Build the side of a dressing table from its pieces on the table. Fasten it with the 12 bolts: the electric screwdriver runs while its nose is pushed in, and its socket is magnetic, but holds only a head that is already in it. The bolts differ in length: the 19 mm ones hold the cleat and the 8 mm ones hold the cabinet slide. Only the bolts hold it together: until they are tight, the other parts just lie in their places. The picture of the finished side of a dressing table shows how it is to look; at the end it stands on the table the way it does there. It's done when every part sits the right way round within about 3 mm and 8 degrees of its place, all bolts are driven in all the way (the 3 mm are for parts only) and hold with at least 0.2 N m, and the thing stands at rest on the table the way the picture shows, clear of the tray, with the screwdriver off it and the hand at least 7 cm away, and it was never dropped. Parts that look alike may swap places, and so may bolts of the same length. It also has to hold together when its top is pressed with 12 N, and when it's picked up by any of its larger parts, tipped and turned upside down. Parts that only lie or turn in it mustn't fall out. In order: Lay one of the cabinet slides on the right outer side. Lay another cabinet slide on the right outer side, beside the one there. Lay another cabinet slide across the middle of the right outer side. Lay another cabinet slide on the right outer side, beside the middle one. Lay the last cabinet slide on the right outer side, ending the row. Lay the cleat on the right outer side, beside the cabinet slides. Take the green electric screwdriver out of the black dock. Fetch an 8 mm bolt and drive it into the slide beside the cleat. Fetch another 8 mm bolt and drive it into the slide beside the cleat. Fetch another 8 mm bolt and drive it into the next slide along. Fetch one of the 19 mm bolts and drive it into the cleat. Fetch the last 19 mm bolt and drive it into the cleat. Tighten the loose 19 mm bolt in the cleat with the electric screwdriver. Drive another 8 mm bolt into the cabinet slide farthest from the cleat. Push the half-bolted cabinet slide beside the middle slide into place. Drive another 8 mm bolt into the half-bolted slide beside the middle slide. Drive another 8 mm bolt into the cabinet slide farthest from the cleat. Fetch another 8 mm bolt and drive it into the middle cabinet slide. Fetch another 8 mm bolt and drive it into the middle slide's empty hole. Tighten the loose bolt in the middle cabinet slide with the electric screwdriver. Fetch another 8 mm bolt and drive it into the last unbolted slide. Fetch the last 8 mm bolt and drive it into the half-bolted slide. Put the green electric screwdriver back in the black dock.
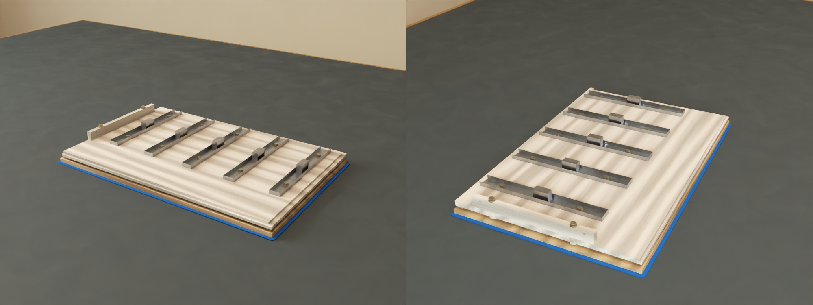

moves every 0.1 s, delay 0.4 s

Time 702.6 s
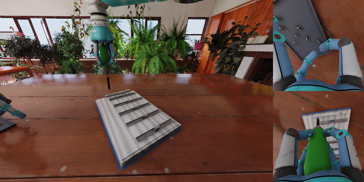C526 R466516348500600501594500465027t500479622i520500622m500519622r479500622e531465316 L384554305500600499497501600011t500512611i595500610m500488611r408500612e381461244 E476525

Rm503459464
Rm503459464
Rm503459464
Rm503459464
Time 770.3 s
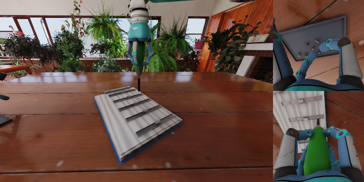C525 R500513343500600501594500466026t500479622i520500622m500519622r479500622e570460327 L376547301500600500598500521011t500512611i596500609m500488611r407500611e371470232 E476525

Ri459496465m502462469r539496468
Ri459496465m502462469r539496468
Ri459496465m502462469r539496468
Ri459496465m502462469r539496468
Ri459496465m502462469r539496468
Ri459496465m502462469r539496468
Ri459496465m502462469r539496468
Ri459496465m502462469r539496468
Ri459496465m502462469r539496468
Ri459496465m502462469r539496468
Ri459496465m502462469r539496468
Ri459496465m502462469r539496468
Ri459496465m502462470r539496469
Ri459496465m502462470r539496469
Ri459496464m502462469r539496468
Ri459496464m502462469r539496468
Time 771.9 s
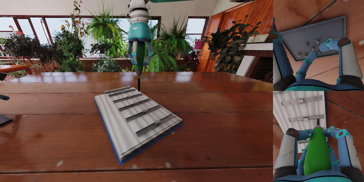C525 R500513343500600501594500466026t500479622i520500622m500519622r479500622e570460327 L376547301500600500598500521011t500512611i596500609m500488611r407500611e371470232 E476525

Ri460496465m502462469r539496468
Ri460496465m502462469r539496468
Ri459496465m502462470r539496469
Ri459496464m502462469r539496468
Ri459496464m502462469r539496468
Ri460496465m502462469r539496468
Ri460496465m502462469r539496468
Ri459496465m502462470r539496469
Ri459496464m502462469r539496468
Ri459496464m502462469r539496468
Ri460496465m502462469r539496468
Ri460496465m502462469r539496468
Ri459496465m502462470r539496469
Ri459496464m502462469r539496468
Ri459496464m502462469r539496468
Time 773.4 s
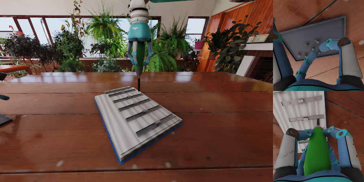C525 R500513343500600501594500466026t500479622i520500622m500519622r479500622e570460327 L376547301500600500598500521011t500512611i596500609m500488611r407500611e371470232 E476525

Ri460496465m502462469r539496468
Ri460496465m502462469r539496468
Ri459496465m502462470r539496469
Ri459496464m502462469r539496468
Ri459496464m502462469r539496468
Ri460496465m502462469r539496468
Ri460496465m502462469r539496468
Ri459496465m502462470r539496469
Ri459496464m502462469r539496468
R502493496i459496464m502462469r539496468 L500492499
R505487492i460496465m502462469r539496468 L500482500
R512486481i460496465m502462469r539496468 L500469499
R521492467i459496465m502462470r539496469 L500458499
R526497458i459496464m502462469r539496468 L500455498
R528498455i459496464m502462469r539496468 L501458499
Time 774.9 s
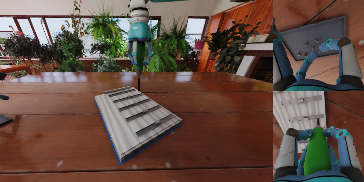C525 R500513343500600501594500466026t500479622i520500622m500519622r479500622e571460327 L376546301500600500598500521011t500512611i596500609m500488611r407500611e371469232 E476525

R528497454i459496464m502462469r539496468 L500467499
R527497454i460496465m502462469r539496468e527491489 L501476500e502487500
R525498458i460496465m502462469r539496468 L501485500
R523498463499500500500i459496464m502462469r539496468 L500493499
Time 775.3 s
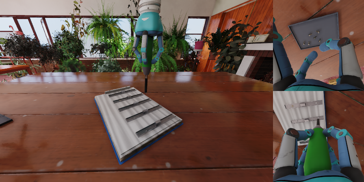C525 R508510330500600501594500466026t500479622i520500622m500519622r479500622e580457325 L376530301500600500598500521011t500512611i596500609m500488611r407500611e370462230 E476525

R516503474i459496464m502462469r539496468
R507509487i459496464m502462469r539496468
R502509496i460496465m502462469r539496468
Ri460496465m502462469r539496468
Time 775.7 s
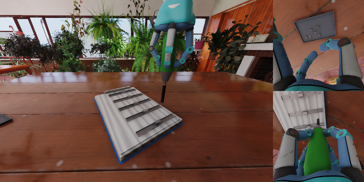C525 R520509311500600502594500466026t500479622i520500622m500519622r479500622e592454320 L376519301500600500598500521011t500512611i596500609m500488611r407500611e371456229 E476525

Ri459496464m502462469r539496468
Ri459496464m502462469r539496468
Ri459496464m502462469r539496468
Ri460496465m502462469r539496468
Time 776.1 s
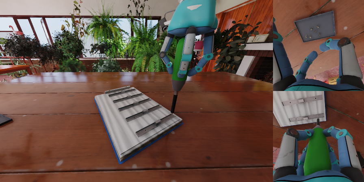C525 R524513305500600501594500466026t500479622i520500622m500519622r479500622e595455319 L376519301500600500598500521011t500512611i596500609m500488611r407500611e371456229 E476525

Ri460496465m502462469r539496468
Ri459496464m502462469r539496468
Ri459496464m502462469r539496468
Ri459496464m502462469r539496468
Ri460496465m502462469r539496468
Ri460496465m502462469r539496468
Ri459496464m502462469r539496468
Ri459496464m502462469r539496468
Ri459496465m502462470r539496468
Ri460496465m502462469r539496468
Ri459496465m502462470r539496468
Ri459496464m502462469r539496468
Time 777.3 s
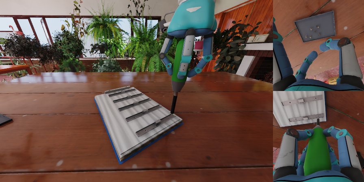C525 R524513305500600501594500466026t500479622i520500622m500519622r479500622e595455319 L376519301500600500598500521011t500512611i596500609m500488611r407500611e371456229 E476525

Ri459496464m502462469r539496468
Ri460496465m502462470r539496468
Ri460496465m502462469r539496468
Ri459496464m502462469r539495468
Ri459496464m502462469r539495468
Ri459496465m502462470r539495468
Ri460496465m502462470r539495468
Ri459496465m502462470r539495468
Ri459496464m502462469r539495468
Ri459496464m502462469r539495468
Ri460496465m502462470r539495468
Ri460496465m502462470r539495468
R500499500i459496464m502462469r539495468
R499503502i459496464m502462469r539495468
R499506504i459496465m502462470r539495468
R499505503i460496465m502462470r539495468
R500503500i459496465m502462470r539495468
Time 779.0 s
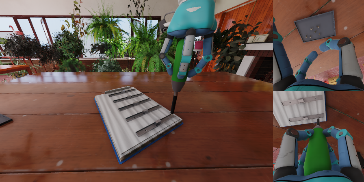C525 R524513305500600501594500466026t500479622i520500622m500519622r479500622e595455319 L376519301500600500598500521011t500512611i596500609m500488611r407500611e371456229 E476525

R500500499i459496464m502462469r539495468
Ri459496464m502462469r539495468
Ri459496465m502462470r539495468
Ri460496465m502462470r539495468
